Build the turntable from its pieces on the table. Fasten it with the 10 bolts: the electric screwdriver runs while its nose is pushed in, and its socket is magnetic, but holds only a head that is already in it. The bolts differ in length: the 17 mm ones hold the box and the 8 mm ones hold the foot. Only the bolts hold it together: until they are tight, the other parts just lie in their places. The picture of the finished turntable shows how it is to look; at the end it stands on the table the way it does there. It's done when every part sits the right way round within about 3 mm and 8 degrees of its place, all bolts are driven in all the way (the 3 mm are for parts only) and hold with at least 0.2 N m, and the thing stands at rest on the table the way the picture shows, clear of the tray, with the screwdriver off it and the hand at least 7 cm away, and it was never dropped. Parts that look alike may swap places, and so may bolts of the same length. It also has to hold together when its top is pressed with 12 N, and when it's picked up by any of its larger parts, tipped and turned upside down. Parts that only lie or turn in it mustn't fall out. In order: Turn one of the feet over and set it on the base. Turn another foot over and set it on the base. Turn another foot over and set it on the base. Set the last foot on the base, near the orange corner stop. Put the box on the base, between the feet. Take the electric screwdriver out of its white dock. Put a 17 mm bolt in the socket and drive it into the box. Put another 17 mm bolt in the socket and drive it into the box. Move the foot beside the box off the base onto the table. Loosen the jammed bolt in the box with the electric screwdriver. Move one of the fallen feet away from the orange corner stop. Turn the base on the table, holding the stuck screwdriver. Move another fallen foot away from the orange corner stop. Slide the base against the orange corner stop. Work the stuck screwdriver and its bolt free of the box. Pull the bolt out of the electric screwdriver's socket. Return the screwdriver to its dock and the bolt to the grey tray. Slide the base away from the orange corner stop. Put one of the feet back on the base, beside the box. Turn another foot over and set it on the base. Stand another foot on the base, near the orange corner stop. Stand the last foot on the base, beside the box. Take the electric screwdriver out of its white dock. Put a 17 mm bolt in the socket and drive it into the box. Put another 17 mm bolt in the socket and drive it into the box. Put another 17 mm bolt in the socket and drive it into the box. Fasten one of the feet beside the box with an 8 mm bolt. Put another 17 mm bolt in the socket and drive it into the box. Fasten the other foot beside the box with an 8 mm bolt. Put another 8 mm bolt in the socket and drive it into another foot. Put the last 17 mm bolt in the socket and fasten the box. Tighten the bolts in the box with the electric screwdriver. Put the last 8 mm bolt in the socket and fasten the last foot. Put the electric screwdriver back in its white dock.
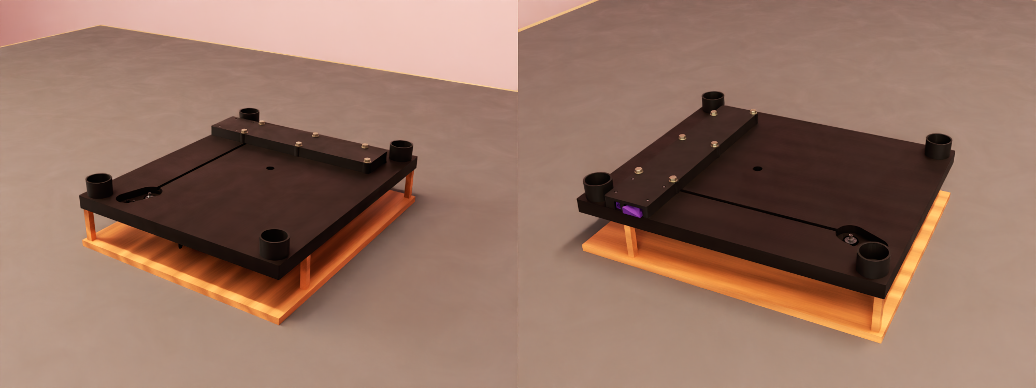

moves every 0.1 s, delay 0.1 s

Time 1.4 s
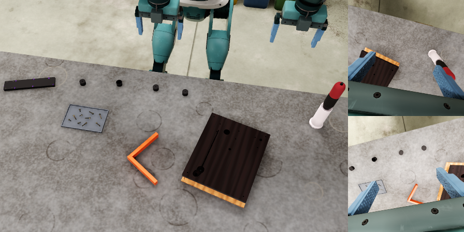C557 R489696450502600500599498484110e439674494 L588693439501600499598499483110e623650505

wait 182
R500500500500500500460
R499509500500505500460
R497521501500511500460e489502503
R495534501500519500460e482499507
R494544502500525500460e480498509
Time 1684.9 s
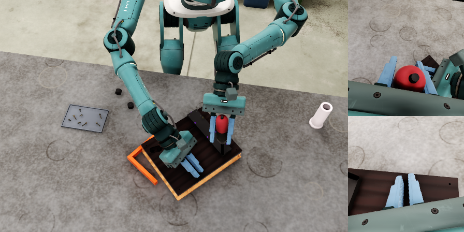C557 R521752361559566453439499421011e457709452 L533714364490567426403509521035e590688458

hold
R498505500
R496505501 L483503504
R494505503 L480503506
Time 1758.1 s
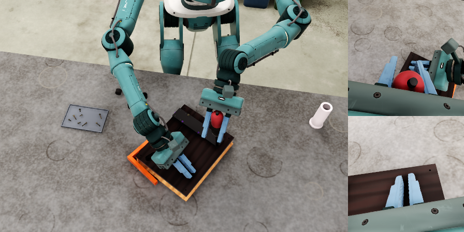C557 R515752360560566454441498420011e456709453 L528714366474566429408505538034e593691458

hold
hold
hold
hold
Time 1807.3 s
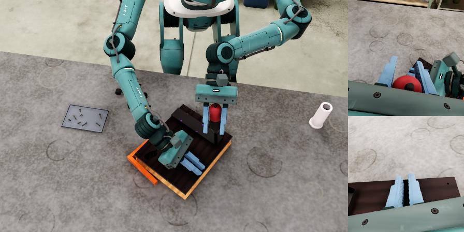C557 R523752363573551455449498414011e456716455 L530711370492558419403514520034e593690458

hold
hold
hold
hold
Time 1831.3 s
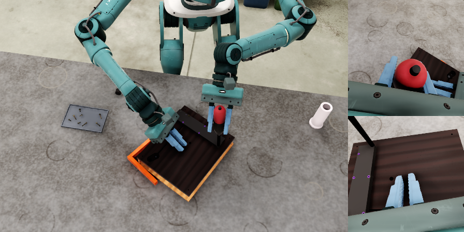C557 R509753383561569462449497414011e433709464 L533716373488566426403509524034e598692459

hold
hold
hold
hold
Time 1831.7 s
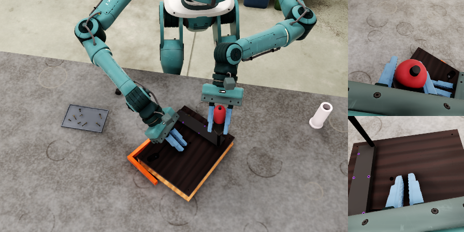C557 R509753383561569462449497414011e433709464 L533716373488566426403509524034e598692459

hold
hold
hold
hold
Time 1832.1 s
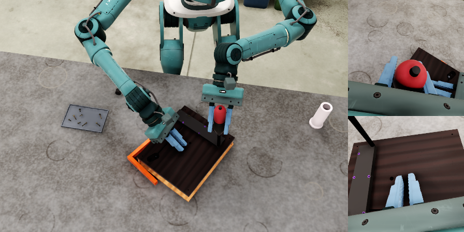C557 R509753383561569462449497414011e433709464 L533716373487565425403508524034e598692459

hold
hold
hold
hold
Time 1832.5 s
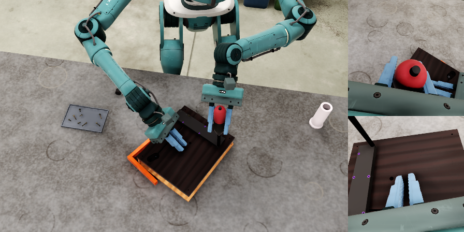C557 R509753383561569461449497414011e433709464 L533716373488565425403508524034e598692459

hold
hold
hold
hold
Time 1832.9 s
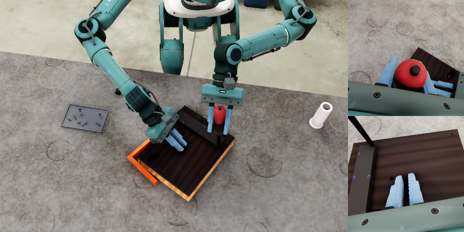C557 R509753383561569462449497414011e433709464 L533715373488566426403508524034e598692459

hold
hold
hold
L497502499501500500500
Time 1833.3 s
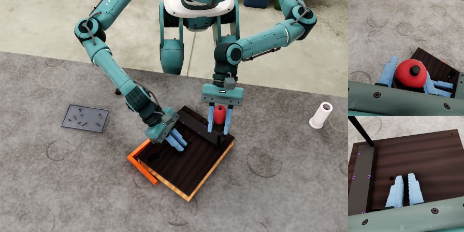C557 R509753383561569461449497414011e433709464 L533716373488566425403509524034e598692459

L497503497502500501500
L498504496503500502500
L499503496503499503500
L500504495503499504500
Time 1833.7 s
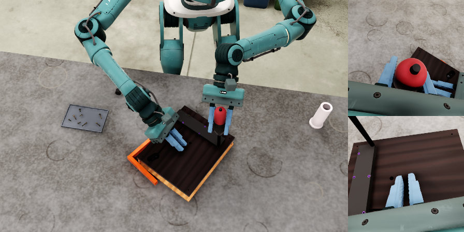C557 R509753384561569461449497414011e433709464 L533716372487567427403507524034e597692459

L501503494503499505500
L502503494503499506500
L504503494503499507500
L504503495502499507500
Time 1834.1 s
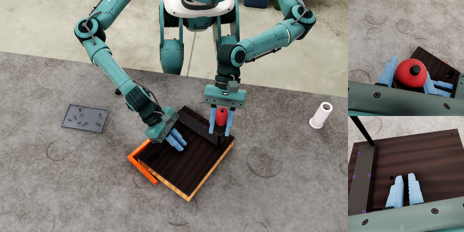C557 R509753384561569461449497414011e433709464 L534716371485569429403504524034e598692459

L504503495502499508500
hold
L503503495
hold
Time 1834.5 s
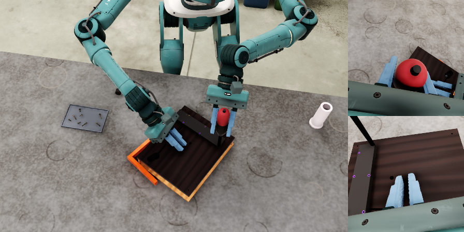C557 R509753384561569461449497414011e433709464 L535716371483568429403502524034e599693459

hold
hold
hold
hold
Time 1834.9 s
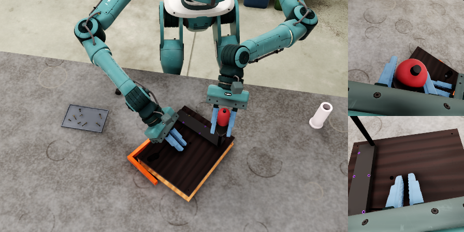C557 R509753384561569462449497414011e433709464 L535716371483568429403501524034e599693459

hold
hold
hold
hold
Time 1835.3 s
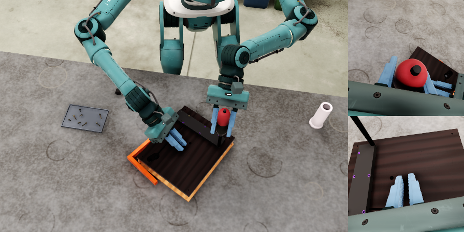C557 R509753384561569462449497414011e433709464 L535716371483569429403501524034e599693459

hold
hold
hold
hold
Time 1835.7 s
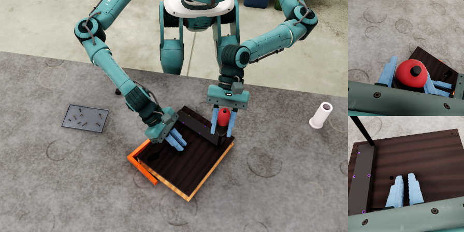C557 R509753384561569462449497414011e433709464 L535716371483569429403501524034e599693459

L502502496
hold
hold
hold
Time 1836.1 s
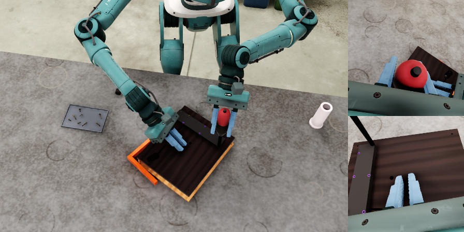C557 R509753384561569461449497414011e433709464 L535716371483569430403501524034e599693459

L502502496
hold
hold
hold
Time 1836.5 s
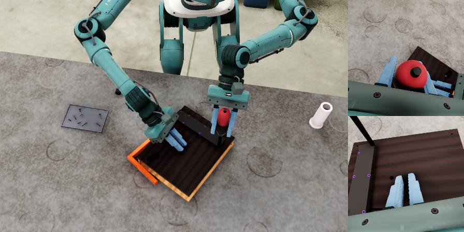C557 R509753384561569461449497414011e433709464 L535716371483569430403500524034e599693459

hold
L503502496500499505500
L505502496500499507500
L507502496500499508500
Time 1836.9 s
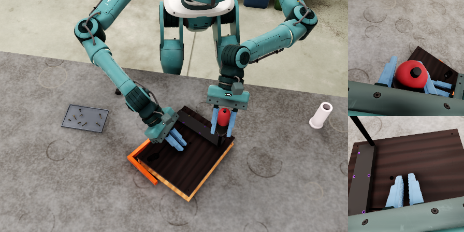C557 R509753384561569461449497414011e433709464 L535716371483569430403500524034e600693459

L508502497500499508500
L509502499499498508500
L509501500498498508500
L510501500498498507500
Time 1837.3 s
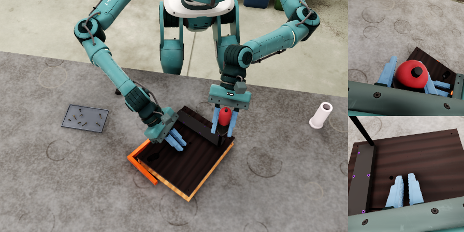C557 R508753383561569461449497414011e432709464 L535716372480566428403497524035e603694459

L510502501498499507500
L510502502497499507500
L510502502497498506500
L509502501497498505500
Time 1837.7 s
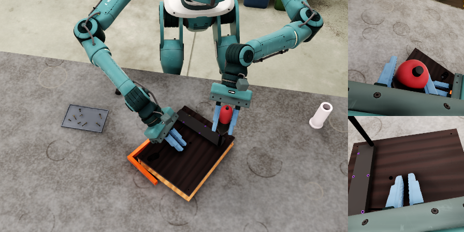C557 R509752383561569461449497414011e432709464 L536715373478563425403495524035e606696460

L509503500
hold
L509503499
L509503499500499504500
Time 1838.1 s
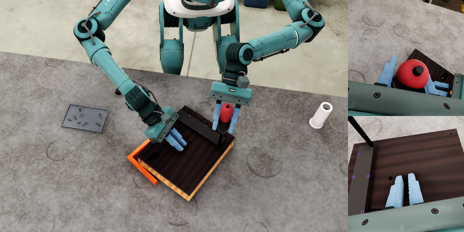C557 R509752383561568461449497414011e432709464 L536715374478561424403495524035e606696460

hold
hold
hold
hold
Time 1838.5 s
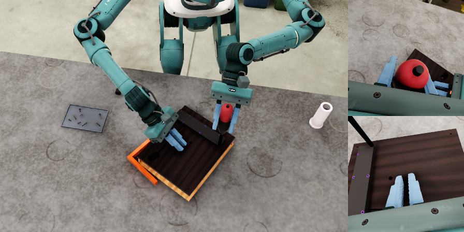C557 R509752383561568461449497414011e432709464 L536715374478561424403495524035e606696460

hold
hold
hold
hold
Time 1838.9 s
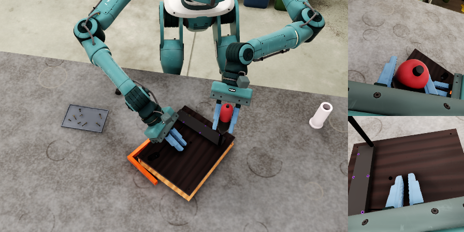C557 R509752383561568461449497414011e432709464 L536715374478561424403495524035e606696460

hold
hold
hold
hold
